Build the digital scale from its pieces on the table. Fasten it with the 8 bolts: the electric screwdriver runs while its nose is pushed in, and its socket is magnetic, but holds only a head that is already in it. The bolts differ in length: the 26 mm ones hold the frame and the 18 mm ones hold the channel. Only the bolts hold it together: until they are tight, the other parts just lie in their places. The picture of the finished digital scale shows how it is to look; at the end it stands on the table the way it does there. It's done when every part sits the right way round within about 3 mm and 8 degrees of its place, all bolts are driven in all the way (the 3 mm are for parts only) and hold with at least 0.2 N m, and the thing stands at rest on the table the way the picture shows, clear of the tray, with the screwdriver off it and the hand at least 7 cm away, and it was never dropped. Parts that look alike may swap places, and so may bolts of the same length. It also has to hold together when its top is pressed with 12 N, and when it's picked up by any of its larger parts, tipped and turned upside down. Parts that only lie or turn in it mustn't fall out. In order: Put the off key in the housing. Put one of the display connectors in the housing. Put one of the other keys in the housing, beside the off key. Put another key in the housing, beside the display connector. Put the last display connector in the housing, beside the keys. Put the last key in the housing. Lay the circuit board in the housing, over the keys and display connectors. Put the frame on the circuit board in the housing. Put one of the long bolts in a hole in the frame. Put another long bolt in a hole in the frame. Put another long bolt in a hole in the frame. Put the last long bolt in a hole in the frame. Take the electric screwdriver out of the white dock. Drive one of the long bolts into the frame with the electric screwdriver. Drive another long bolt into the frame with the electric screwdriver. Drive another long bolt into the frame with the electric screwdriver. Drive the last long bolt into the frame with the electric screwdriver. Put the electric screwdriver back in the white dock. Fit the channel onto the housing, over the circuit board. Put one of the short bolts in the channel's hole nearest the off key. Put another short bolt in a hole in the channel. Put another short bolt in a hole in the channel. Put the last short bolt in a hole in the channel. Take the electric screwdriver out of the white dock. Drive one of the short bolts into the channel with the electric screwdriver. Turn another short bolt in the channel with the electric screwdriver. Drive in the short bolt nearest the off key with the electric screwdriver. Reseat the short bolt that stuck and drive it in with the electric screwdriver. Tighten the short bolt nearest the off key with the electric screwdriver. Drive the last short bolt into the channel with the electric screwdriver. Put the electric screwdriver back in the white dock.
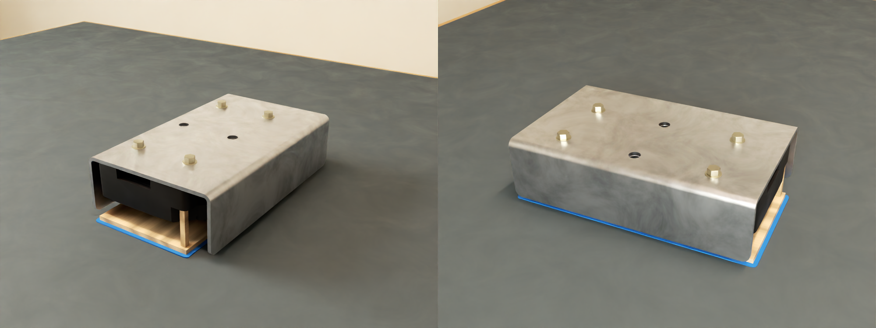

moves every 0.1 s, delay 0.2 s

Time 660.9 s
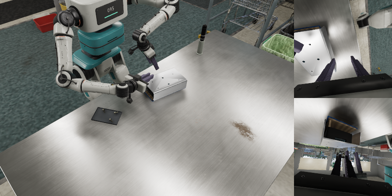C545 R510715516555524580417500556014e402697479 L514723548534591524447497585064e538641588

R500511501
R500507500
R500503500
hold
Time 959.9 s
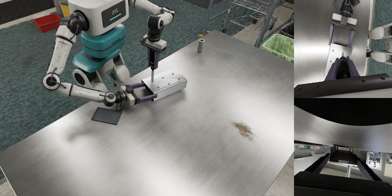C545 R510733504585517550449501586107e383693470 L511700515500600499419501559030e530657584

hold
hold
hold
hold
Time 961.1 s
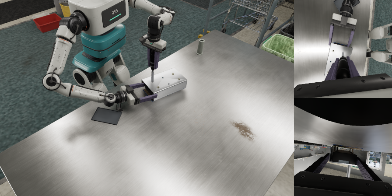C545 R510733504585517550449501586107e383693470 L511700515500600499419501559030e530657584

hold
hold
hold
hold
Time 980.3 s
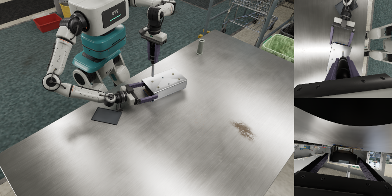C545 R509733503585517550449501586120e382694470 L512690516501600499419501559030e533643586

R484497491 L523496529e518484534
R483492491 L529497536e518484541
R485483491500500500496 L532495539
R488476492 L532496539e514497542
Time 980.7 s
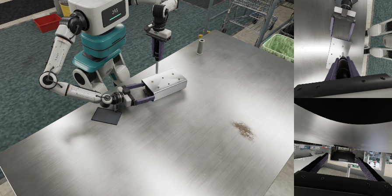C545 R503732500585517550449501586120e377689469 L520689526501600499419502559030e540636600

R493472492500500502482 L530496536
R499473491499500506500 L527496532
R504480488498500512472 L521497526
R509489486497501517500e512472482 L514497518
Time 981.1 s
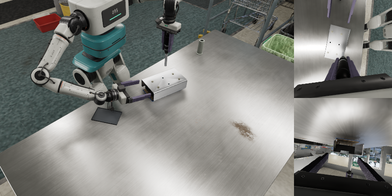C545 R499722496584520550449500586106e373678465 L534688543501600498419502559030e545636618

R512496484496501519486 L508497510e500498510
R513501484496502521500
R513503485496504522486
R513504490494505524500 L500499500
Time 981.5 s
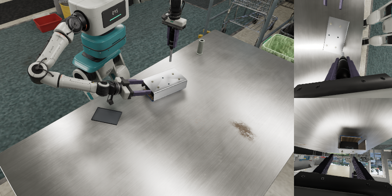C545 R503717490577544547452492587075e381668457 L539687550501600499419501559030e545636623

R514504496493505525486
R514503503493506526500
R513502510492507526487
R513501515491508525500
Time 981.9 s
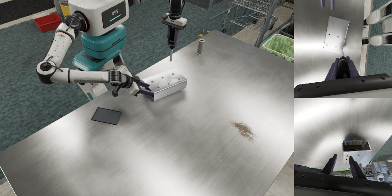C545 R509719487558572537462484591047e399663453 L539687550501600499419501559030e545636623

R512500516490508525486
R512500517490508524500
R512499517490508523500
R510499516490507521500
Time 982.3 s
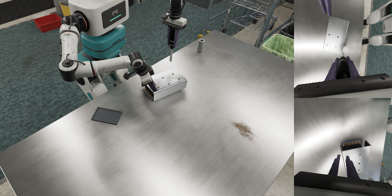C545 R515720494529593520479485597020e428658457 L539687550501600499419501559030e545636623

R507498514491506517500
R505498510493505512500
R503499506495503508500
hold
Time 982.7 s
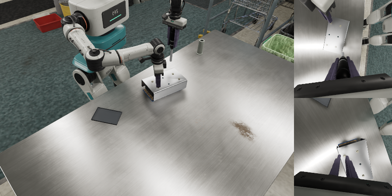C545 R519719500502600505492495600020e450652468 L539687550501600499419501559030e545636623

hold
R500500500500500500500
hold
hold
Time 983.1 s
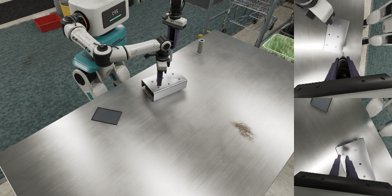C545 R520719501497600502494498600020e452652470 L539687550501600499419501559030e545636623

hold
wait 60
R499503500
R499508501500500499500
R499513501
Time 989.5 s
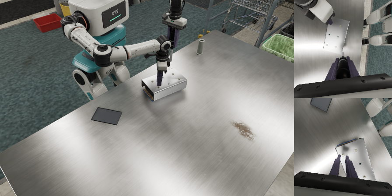C545 R520719501497600502494498600020e452652470 L539687550501600499419501559030e545636623

R499515501499500499500
R499512500
R499508500500500500481
R500504500
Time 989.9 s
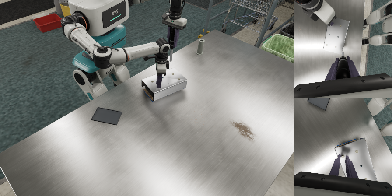C545 R519725502498600501494499600020e452655470 L539687550501600499419501559030e545636623

hold
hold
hold
hold
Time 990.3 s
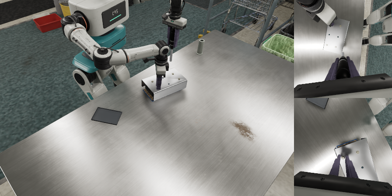C545 R519726501498600501495499600010e452655470 L539687550501600499419501559030e545636623

hold
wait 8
Re499505501
hold
hold
